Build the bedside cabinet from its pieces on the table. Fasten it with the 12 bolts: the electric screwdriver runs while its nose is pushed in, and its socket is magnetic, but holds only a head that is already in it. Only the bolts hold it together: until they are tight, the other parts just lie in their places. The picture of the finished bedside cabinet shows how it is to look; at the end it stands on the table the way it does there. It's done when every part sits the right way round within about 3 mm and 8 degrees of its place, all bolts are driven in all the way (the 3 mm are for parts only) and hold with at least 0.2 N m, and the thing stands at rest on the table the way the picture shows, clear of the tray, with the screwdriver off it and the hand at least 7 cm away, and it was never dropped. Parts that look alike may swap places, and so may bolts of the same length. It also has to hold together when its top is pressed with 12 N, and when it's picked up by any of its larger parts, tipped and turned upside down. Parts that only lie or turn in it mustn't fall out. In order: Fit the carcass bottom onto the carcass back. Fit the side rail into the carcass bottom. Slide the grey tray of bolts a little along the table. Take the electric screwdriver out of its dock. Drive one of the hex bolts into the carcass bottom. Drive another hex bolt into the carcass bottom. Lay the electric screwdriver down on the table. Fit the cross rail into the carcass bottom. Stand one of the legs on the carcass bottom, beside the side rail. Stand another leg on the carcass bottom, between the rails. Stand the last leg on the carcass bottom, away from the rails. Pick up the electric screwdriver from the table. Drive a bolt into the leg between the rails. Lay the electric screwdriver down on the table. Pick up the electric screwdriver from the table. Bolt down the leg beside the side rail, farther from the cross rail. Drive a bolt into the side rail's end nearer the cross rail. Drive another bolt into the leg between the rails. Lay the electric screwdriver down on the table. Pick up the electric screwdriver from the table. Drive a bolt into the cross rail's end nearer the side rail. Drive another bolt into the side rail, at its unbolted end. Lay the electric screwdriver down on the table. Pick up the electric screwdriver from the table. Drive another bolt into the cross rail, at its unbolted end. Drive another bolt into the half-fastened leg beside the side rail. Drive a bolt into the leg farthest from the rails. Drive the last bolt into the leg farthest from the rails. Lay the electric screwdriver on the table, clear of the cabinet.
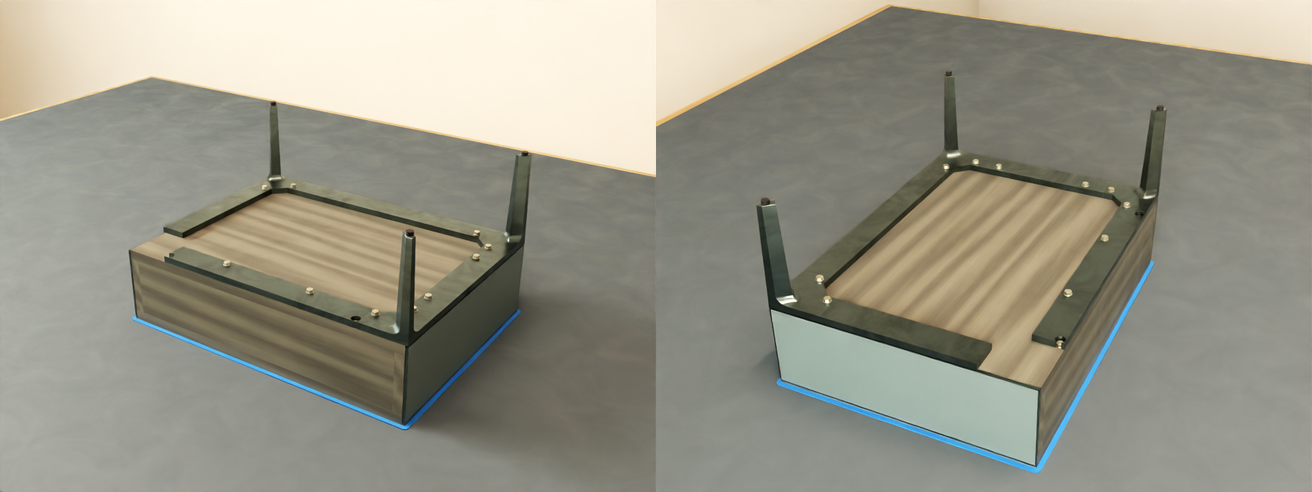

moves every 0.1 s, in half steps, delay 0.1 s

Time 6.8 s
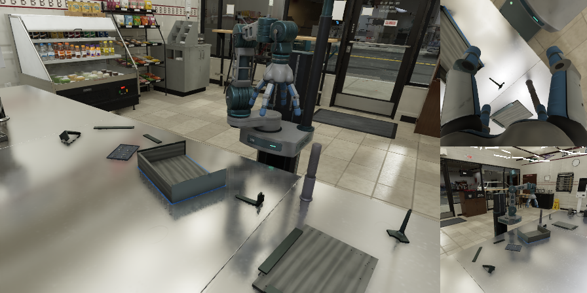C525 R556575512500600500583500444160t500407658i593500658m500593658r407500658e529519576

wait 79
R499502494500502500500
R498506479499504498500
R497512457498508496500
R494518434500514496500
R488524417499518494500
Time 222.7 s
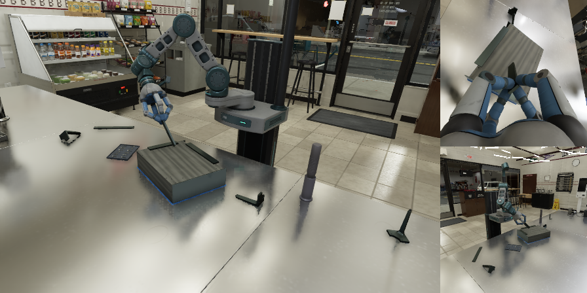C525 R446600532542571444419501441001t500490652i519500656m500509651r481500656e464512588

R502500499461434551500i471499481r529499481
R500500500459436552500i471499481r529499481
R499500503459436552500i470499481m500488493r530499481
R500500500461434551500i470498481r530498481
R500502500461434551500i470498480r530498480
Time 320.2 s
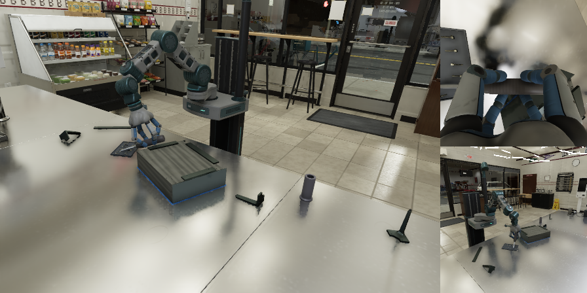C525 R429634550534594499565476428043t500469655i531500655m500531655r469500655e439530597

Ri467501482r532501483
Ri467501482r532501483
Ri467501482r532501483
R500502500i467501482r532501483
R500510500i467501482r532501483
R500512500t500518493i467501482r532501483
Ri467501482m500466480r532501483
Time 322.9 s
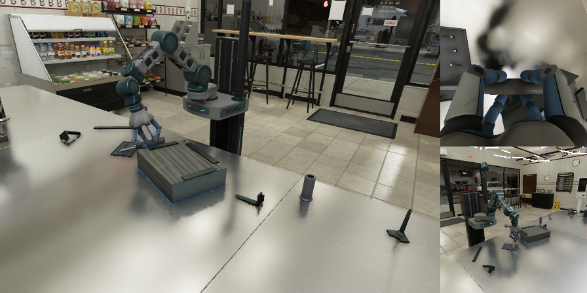C525 R429636550533595499565477428042t500469655i532500655m500530655r469500655e440530596

R498492505i466501481r531501484
R498496501i466501481r531501484
R496498496i466501481r531501484
R494500492499502498500i466501481r531501484
R496500491499506498500i466501481r531501484
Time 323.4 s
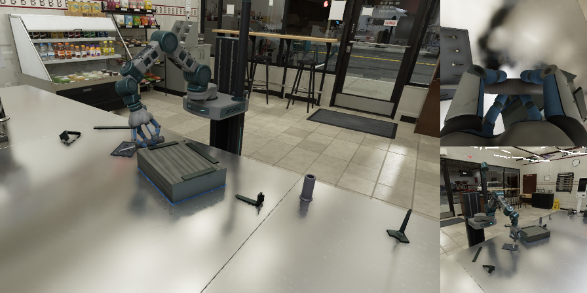C525 R428635550533594500565477428043t500469655i532500655m500530655r469500655e439531596

R497500490499508498500i466501481r531501484
R497498490499508498500i466501481r531501484
R496500491499508498500i466501481r531501484
R497500495i466501481r531501484
R499500498500502500500i466501481r531501484
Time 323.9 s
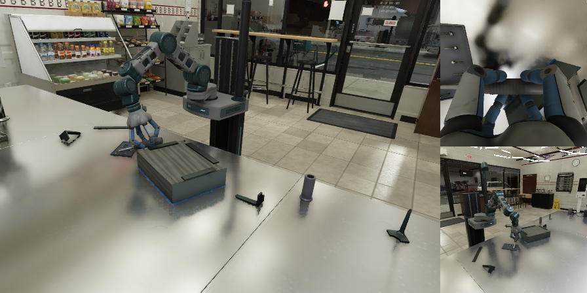C525 R428635548533594497561476424043t500469655i532500655m500530655r469500655e438531596

Ri466501481r531501484
Ri466501481r531501484
Ri466501481r531501484
Ri466501481r531501484
Ri466501481r531501484
Ri466501481r531501484
Ri466501481r531501484
Ri466501481r531501484
Ri466501481r531501484
Ri466501481r531501484
Ri466501481r531501484
Ri466501481r531501484
R497500499i466501481r531501484
R493500499500500500500i466501481r531501484
R490498498i466501481r531501484
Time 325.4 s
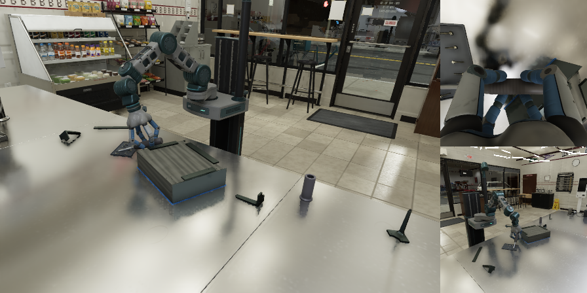C525 R427635547533594497560477424043t500469655i532500655m500530655r469500655e438532596

R491494500500500496500i466501480r531501484
Ri466501480r531501484
Ri466501480m501466480r531501484
Ri466501481m501466480r531501484
Ri466501481m501466480r531501484
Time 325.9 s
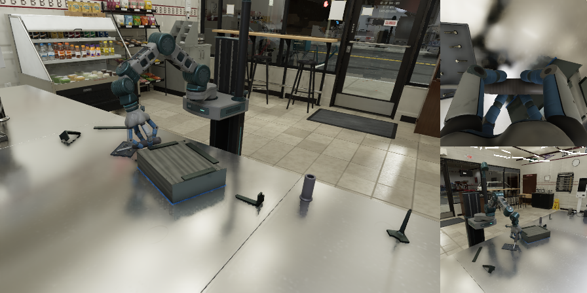C525 R426635547534594497560476424043t500469655i532500655m500530655r469500655e436532596

Ri466501481m501466480r531501484
Ri466501481m501466480r531501484
Ri466501481m501466480r531501484
Ri466501481m501466480r531501484
Ri466501481m501466480r531501484
Ri466501480m501466480r531501484
Ri466501480m501466480r531501484
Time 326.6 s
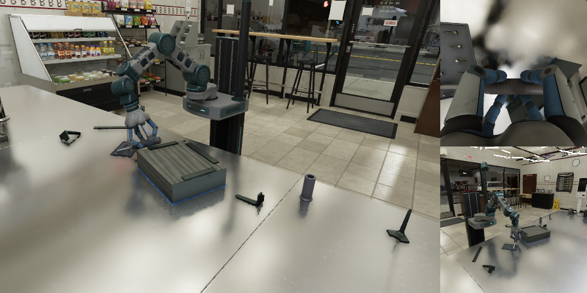C525 R426635547534594497560476424043t500469655i532500655m500530655r469500655e436532596

Ri466501481m501466480r531501485
Ri466501481m501466480r531501485
Ri466501481m501466480r531501484
Ri466501481m501466480r531501484
R498498501i466501481m501466480r531501484
Ri466501481m501466480r531501484
R496500500i466501481m501466480r531501484
Ri466501481m501466480r531501484
Ri466501481m501466480r531501484
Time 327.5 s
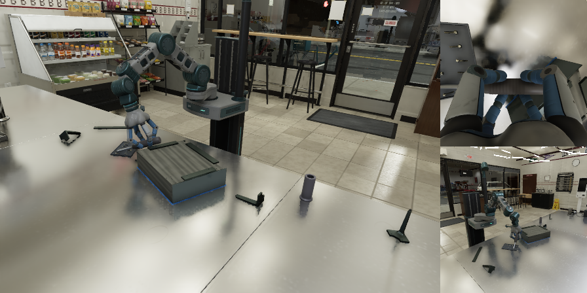C525 R426635547534594497560476424043t500469655i532500655m500530655r469500655e436533596

Ri466501480m501466480r531501484
Ri466501480m501466480r531501484
Ri466501481m501466480r531501484
Ri466501481m501466480r531501484
Ri466501480m501466480r531501484
Ri466501480m501466480r531501484
Ri466501480m501466480r531501484
Ri466501480m501466480r531501484
Ri466501480m501466480r531501484
Ri466501480m501466480r531501484
Ri466501480m501466480r531501484
Ri466501480m501466480r531501484
Ri466501480m501466480r531501484
R498500501i466501480m501466480r531501484
R501500502i466501480m501466480r531501484
R501498502505498497500i466501480m501466480r531501484
R500498500513496498500i466501480m501466480r531501484
R499500498517494498500i466501481m501466480r531501484
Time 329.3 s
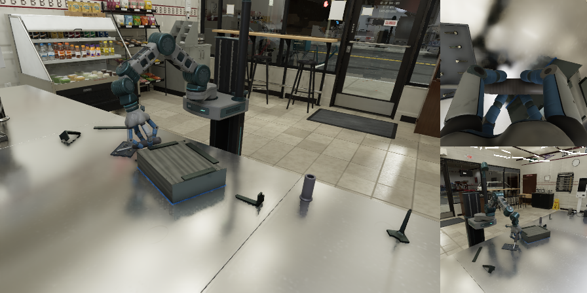C525 R426634547534594499560477424042t500469655i531500655m500530655r469500655e436533596

R499500498516494496500i466501481m501466480r531501484
R499500498516494496500i466501481m501466480r531501484
R499500498514494497500i466501480m501466480r531501484
R499502498509496500500i466501480m501466480r531501484
Ri466501481m501466480r531501484
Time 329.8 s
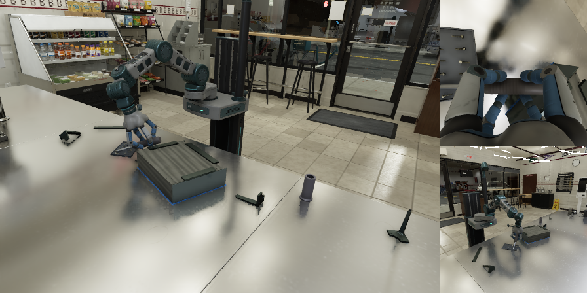C525 R426634547535592515564488424042t500469655i531500655m500530655r469500655e434541591

Ri466501481m501466480r531501484
Ri466501481m501466480r531501484
Ri466501480m501466480r531501484
Ri466501480m501466480r531501484
Ri466501481m501466480r531501484
Ri466501481m501466480r531501484
Ri466501481m501466480r531501484
Ri466501480m501466480r531501484
Ri466501480m501466480r531501484
Ri466501481m501466480r531501484
Ri466501481m501466480r531501484
Ri466501481m501466480r531501484
R499498498i466501480m501466480r531501484
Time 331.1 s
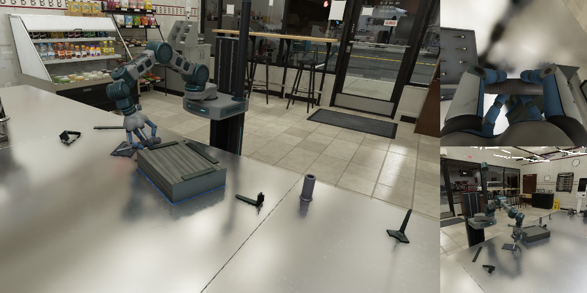C525 R426635547535592516565489424043t500469655i531500655m500530655r469500655e434541590

R499498498495504498500i466501480m501466480r531501484
R500498500486506498500i466501481m501466480r531501484
R499496503480506501500i466501481m501466480r531501484
R499496503480506501500i466501481m501466480r531501484
R499498503480508501500i466501481m501466480r531501484
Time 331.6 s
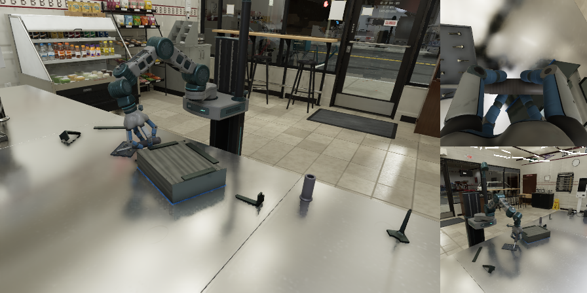C525 R426634547535594505562481423042t500469655i531500655m500530655r469500655e435537593

R499498503479508499500i466501481m501466480r531501484
R500498504487506500500i466501480m501466480r531501484
R499498503i466501480m501466480r531501484
Ri466501481m501466480r531501484
R500498500499500498500i466501481m501466480r531501484
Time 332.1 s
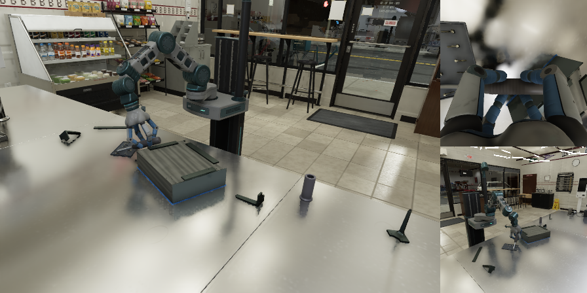C525 R426634547534594493558473423042t500469655i531500655m500530655r469500655e436531598

Ri466501481m501466480r531501484
Ri466501481m501466480r531501484
Ri466501481m501466480r531501484
Ri466501481m501466480r531501484
Ri466501481m501466480r531501484
Ri466501481m501466480r531501484
Ri466501481m501466480r531501484
Ri466501481m501466480r531501484
Ri466501481m501466480r531501484
Ri466501481m501466480r531501484
Ri466501481m501466480r531501484
R499500498500498500500i466501481m501466480r531501484
R499500498494500501500i466501481m501466480r531501484e506502504
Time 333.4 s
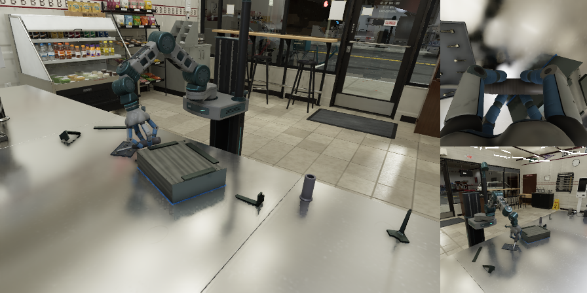C525 R426634547534594492558473423042t500469655i531500655m500530655r469500655e436531598

R500500500487504500500i466501481m501466480r531501484
R500498504482506500500i466501480m501466479r531501484
R498500505479506499500i466501481m501466480r531501484
R500500504479508499500i466501481m501466480r531501484
R502500504480508501500i466501481m501466480r531501484
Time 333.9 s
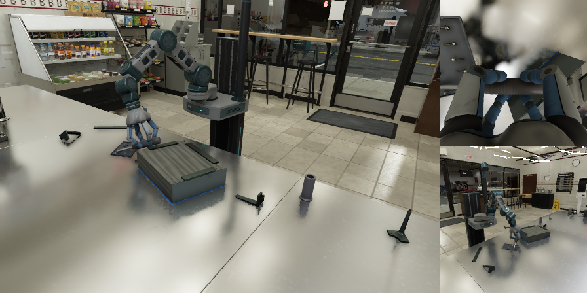C525 R426635547532592478555463426042t500469655i531500655m500530655r469500655e438528603

R501500502485506501500i466501480m501466480r531501484
Ri466501481m501466480r531501484
Ri466501481m501466480r531501484
R501498502i466501481m501466480r531501484
Ri466501480m501466480r531501484
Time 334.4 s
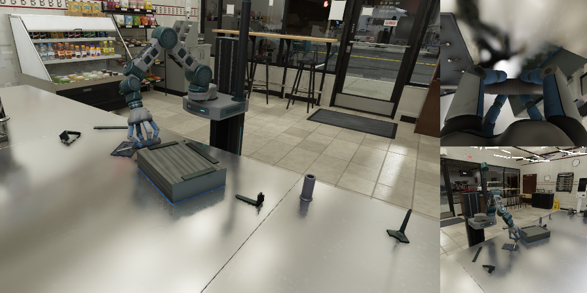C525 R426635547530590469553457427042t500469655i531500655m500530655r469500655e438526605

Ri466501480m501466480r531501484
Ri466501481m501466480r531501484
Ri466501481m501466480r531501484
Ri466501481m501466480r531501484
Ri466501480m501466480r531501484
Ri466501480m501466480r531501484
Ri466501480m501466480r531501484
Ri466501481m501466480r531501484
Ri466501481m501466480r531501484
Ri466501480m501466480r531501484
Ri466501480m501466480r531501484
R500498500499498498500i466501480m501466480r531501484
R498498501493502499500i466501480m501466480r531501484
R498500501484506499500i466501481m501466480r531501484
R499500503479508499500i466501480m501466480r531501484
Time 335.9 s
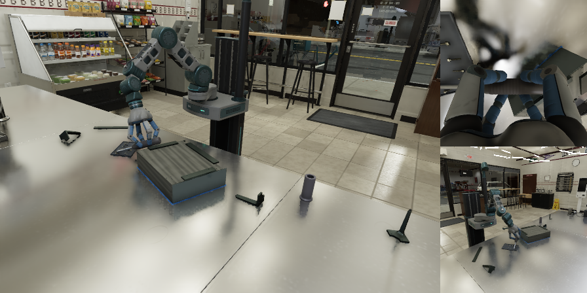C525 R426635547530588464552453429042t500469655i531500655m500530655r469500655e438526606

R501500502480506501500i466501480m501466480r531501484
R501502502480508501500i466501480m501466480r531501484
R502502504479508499500i466501480m501466480r531501484
Ri466501480m501466480r531501484
Ri466501480m501466480r531501484
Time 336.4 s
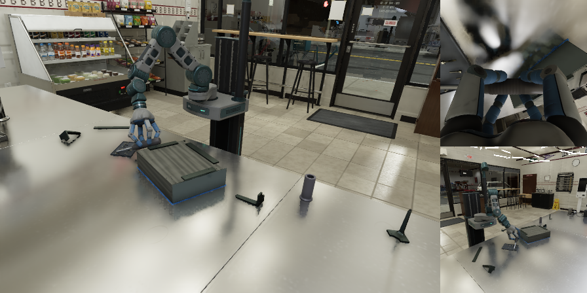C525 R426635547526581448549442434042t500469655i531500655m500530655r469500655e436525610

R500498500499500498500i466501480m501466480r531501484
R500498500i466501480m501466480r531501484
Ri466501480m501466480r531501484
R500500500i466501480m501466480r531501484
Ri466501480m501466480r531501484
Ri466501480m501466480r531501484
Ri466501480m501466480r531501484
Ri466501480m501466480r531501484
Ri466501480m501466480r531501484
Ri466501480m501466480r531501484
Ri466501480m501466480r531501484
Ri466501480m501466480r531501484
R502498499t500517493i466501480m501466480r531501484
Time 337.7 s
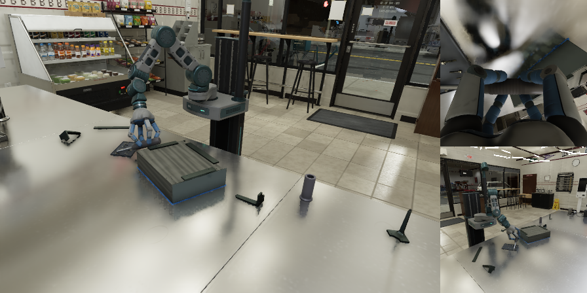C525 R426635547526581448549442435042t500469655i531500655m500530655r469500655e436525610

R504496498499502498500i466501480m501466480r531501484
R507492501500502500500i466501480m501466480r531501484
R509488504i466501480m501466480r531501484
R513484507i466501481m501466480r531501484
R517484512501500502500i466501481m501466480r531501484
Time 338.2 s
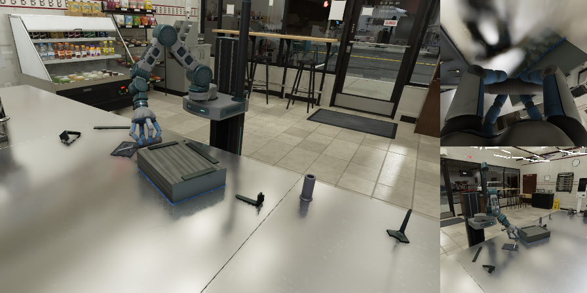C525 R427633547525581447548442434042t500469655i531500655m500530655r469500655e437524611

R519484511500500504500i466501481m501466480r531501484
R521486510500500504500i466501481m501466480r531501484
R518490509i466501481m501466480r531501484
R513494507501500502500i466501481m501466480r531501484
R507496505501500502500i466501481m501466480r531501484
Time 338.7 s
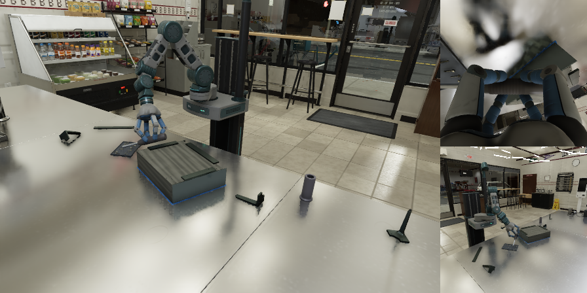C525 R432630549523582448549444434042t500469655i531500655m500530655r469500655e443520613

R504496503i466501481m501466480r531501484
Ri466501481m501466480r531501484
Ri466501481m501466480r531501484
Ri466501481m501466480r531501484
Ri466501481m501466480r531501484
Ri466501481m501466480r531501484
Ri466501481m501466480r531501484
Ri466501481m501466480r531501484
Ri466501481m501466480r531501484
Ri466501481m501466480r531501484
Ri466501481m501466480r531501484
Ri466501481m501466480r531501484
Ri466501481m501466480r531501484
Ri466501481m501466480r531501484
R500498500503498501500i466501481m501466480r531501484
R499498498507498501500i466501481m501466480r531501484
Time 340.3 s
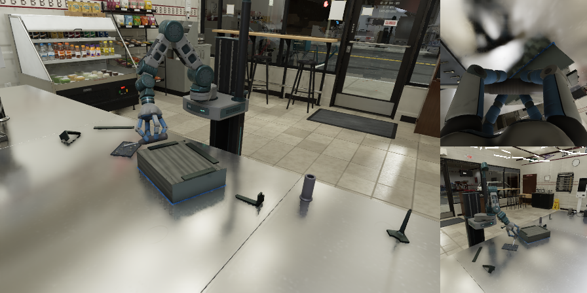C525 R433630550523582448550444434042t500469655i531500655m500530655r469500655e445519613

R501498497516496501500i466501481m501466480r531501484
R502496495522494500500i466501481m501466480r531501484
R501496493528492497500i466501481m501466480r531501484
R499496494532490497500i466501481m501466480r531501484
R498496492533488499500i466501481m501466480r531501484
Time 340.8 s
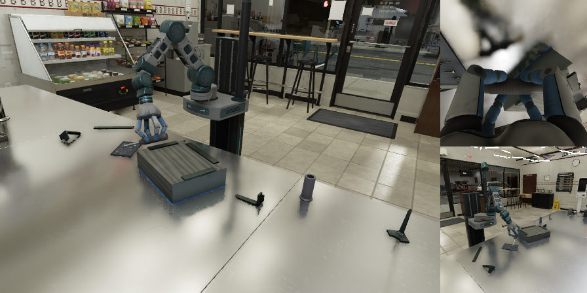C525 R433630549527590466553457427042t500469655i531500655m500530655r469500655e447520607

R498496492533490499500i466501481m501466480r531501484
R499498494530492498500i466501481m501466480r531501484
R500498496524492499500i466501481m501466480r531501484
R501498497518494500500i466501481m501466480r531501484
R501498497511496499500i466501481m501466480r531501484
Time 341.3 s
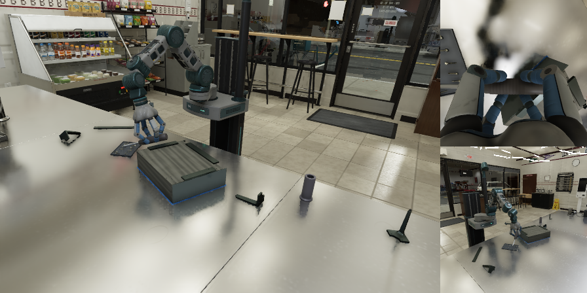C525 R433630548530595494559476423042t500469655i531500655m500530655r469500655e446526599

R499498498504498500500i466501481m501466480r531501484
Ri466501481m501466480r531501484
Ri466501481m501466480r531501484
Ri466501481m501466480r531501484
R500498500i466501481m501466480r531501484
Ri466501481m501466480r531501484
Ri466501481m501466480r531501484
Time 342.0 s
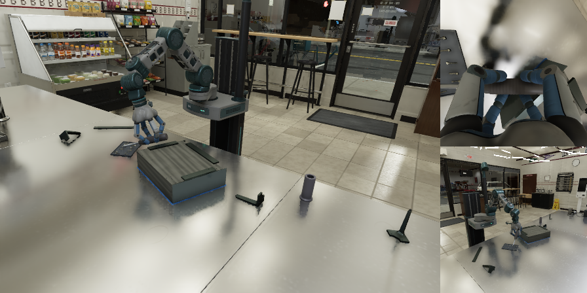C525 R433630548530595497560479423042t500469655i531500655m500530655r469500655e445526598

Ri466501481m501466480r531501484
Ri466501481m501466480r531501484
Ri466501481m501466480r531501484
Ri466501481m501466480r531501484
Ri466501481m501466480r531501484
Ri466501481m501466480r531501484
Ri466501481m501466480r531501484
Ri466501481m501466480r531501484
Ri466501481m501466480r531501484
Ri466501481m501466480r531501484
Ri466501481m501466480r531501484
Ri466501481m501466480r531501484
Ri466501481m501466480r531501484
Ri466501481m501466480r531501484
Ri466501481m501466480r531501484
Ri466501481m501466480r531501484
Ri466501481m501466480r531501484
Ri466501481m501466480r531501484
Ri466501481m501466480r531501484
Ri466501481m501466480r531501484
Rm501466480r531501484
Rm501466480r531501484
Rm501466480r531501484
Rm501466480
Rm501466480
Rm501466480
Rm501466480
R500498504502500499500m501466480
R500500509504498500500m501466480
R500504513508494498500m501466480
R501508520514490497500m501466480
R501512524516488496500m501466480
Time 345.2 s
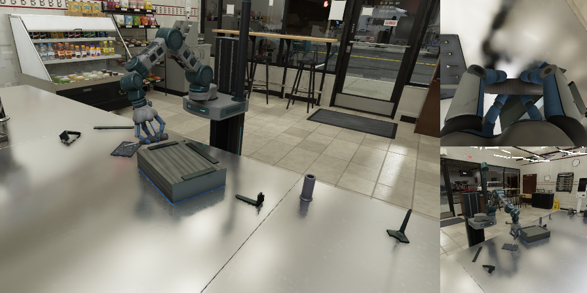C525 R433631550531595502562481424042t500469655i531500655m500530655r469500655e445527597

R502512526516488496500m501466480
R504508521513490498500m501466480
R502504513508492498500m501466480
R503502505m501466480
Rm501466480
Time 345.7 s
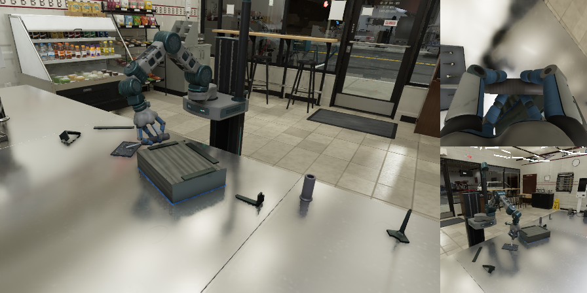C525 R434633556533593516568488428042t500469655i531500655m500530655r469500655e443530594

R501498502m501466480
Rm501466480
Rm501466480
Rm501466480
Rm501466480
Rm501466480
Rm501466480
Rm501466480
Rm501466480
Rm501466480
Rm501466480
Rm501466480
Rm501466480
Rm501466480
Rm501466480
Rm501466480
Rm501466480
Rm501466480
Rm501466480
Rm501466480
Rm501466480
Rm501466480
Rm501466480
Rm501466480
Rm501466480
Rm501466480
R489498501502498499500m501466480
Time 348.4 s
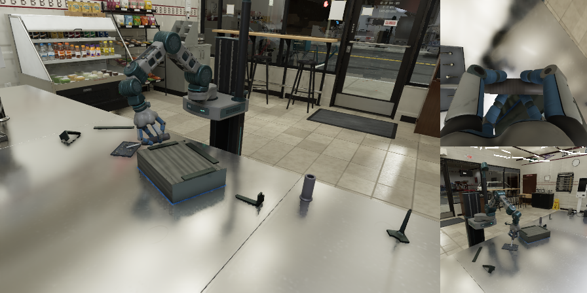C525 R434633556533593516568488428042t500469655i531500655m500530655r469500655e443531594

R479500502m501466480
R479506502500498500500m502466480
R489510501m502466480
R497508499m502466480
Rm502466480
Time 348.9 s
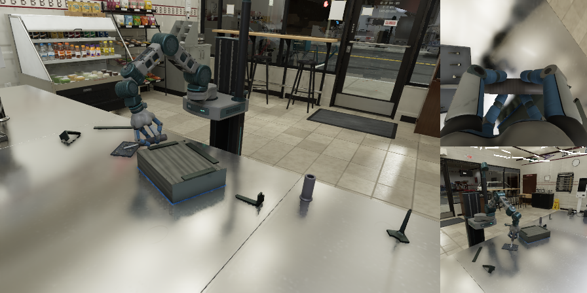C525 R431635556534593517569488429042t500469655i531500655m500530655r469500655e440533594

Rm502466480
Rm502466480
Rm502466480
Rm502466480
Rm502466480
Rm502466480
Rm502466480
Rm502466480
Rm502466480
Rm502466480
Rm502466480
Rm502466480
R498498501m502466480
R495498503499498498500m502466480
R492500502m502466480
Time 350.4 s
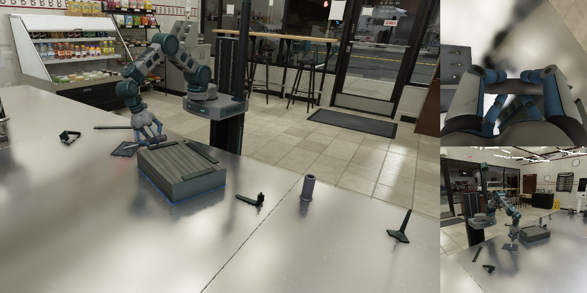C525 R431635556533593517569489429042t500469655i531500655m500530655r469500655e441533593

R494500501m502466480
R494498496502502499500m502466480
R494498492502504499500m502466480
R495498489499506498500m502466480
R496500488499508498500m502466480
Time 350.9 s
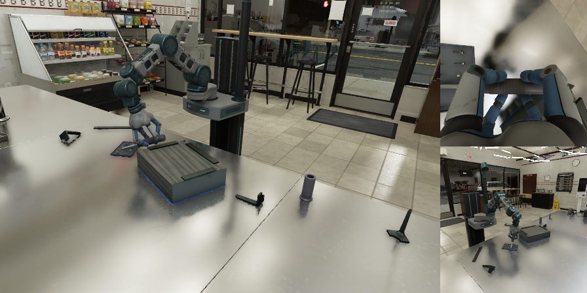C525 R429635555533593517569489428042t500469655i531500655m500530655r469500655e439534593

R496500488500510500500m502466480
R498500487500508500500m502466480
R500498491499506498500m502466480
Rm502466480
Rm502466480
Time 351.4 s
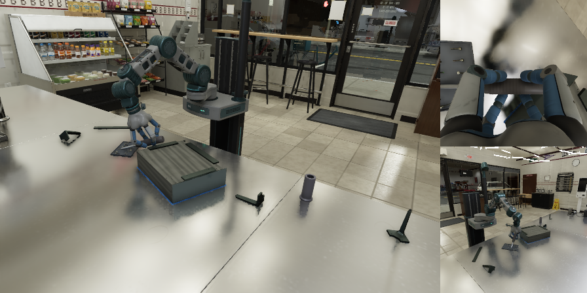C525 R428635552534593515564489424042t500469655i531500655m500530655r469500655e438535593

Rm502466480
Rm502466480
Rm502466480
Rm502466480
Rm502466480
Rm502466480
Rm502466480
Rm502466480
Rm502466480
Rm502466480
R496502502500500500500m502466480
R492502502501500502500m502466480
R490500503500500500500m502466480
R490494503498500496500m502466480
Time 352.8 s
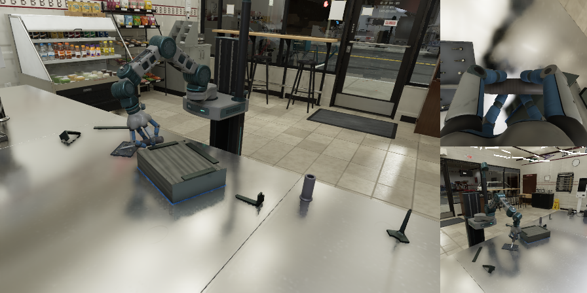C525 R427635552533593515563490423042t500469655i531500655m500530655r469500655e438536593

R492494502500500496500m502466480
Rm502466480
Rm502466480
Rm502466480
Rm502466480
Rm502466480
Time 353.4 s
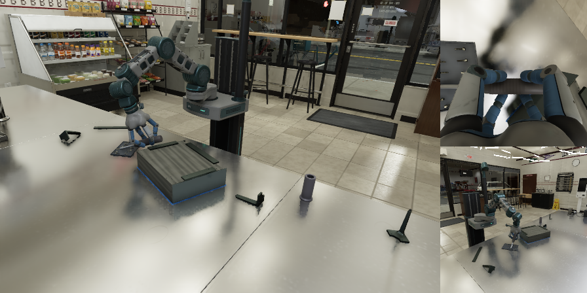C525 R426635553535593515563488423042t500469655i531500655m500530655r469500655e436536593

Rm502466480
Rm502466480
Rm502466480
Rm502466480
Rm502466480
Rm502466480
Rm502466480
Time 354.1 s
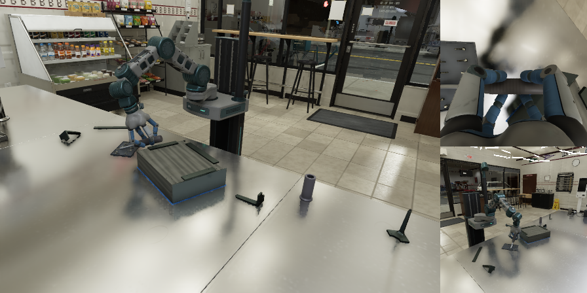C525 R426635553535593515563488423042t500469655i531500655m500530655r469500655e436536593

Rm502466480
Rm502466480
Rt500517494m502466480
R497498499m502466480
R497496499502500499500m502466480
R499498498506498499500t500517493m502466480
R499500498513496498500m502466480
R499500498516494496500m502466480
R501498497516494496500m502466480
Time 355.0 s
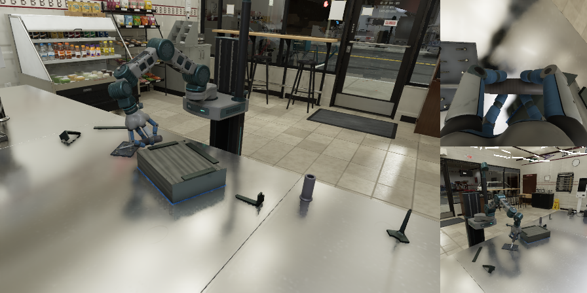C525 R426634552535591521565493424042t500469656i531500655m500530655r469500655e435541590

R503500496514494497500m502466480
R501502502513494500500m502466480e462554487
R496502506m502466480
Rm502466480r531500483
Rm502466480
